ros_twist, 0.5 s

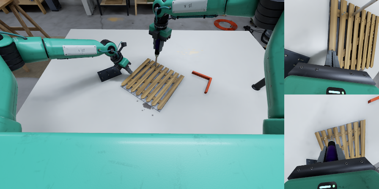R 705 -87 177, 0 -1 -100, -65 -76 1, 29. L 632 85 49, 4 -46 -89, -65 -69 32, 2. Base. Camera 125 1 600, 52 0 -86, 1 -100 0

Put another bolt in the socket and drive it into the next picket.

right_twist: {linear: {x: 0.000, y: 0.000, z: 0.000}, angular: {x: 0.00, y: 0.00, z: 0.00}}
right_gripper: {position: 0.000}
left_twist: {linear: {x: -0.042, y: -0.135, z: 0.010}, angular: {x: -0.37, y: -0.70, z: -0.96}}
left_gripper: {position: 0.000}
cmd_vel: {linear: {x: 0.000, y: 0.000}, angular: {z: 0.000}}
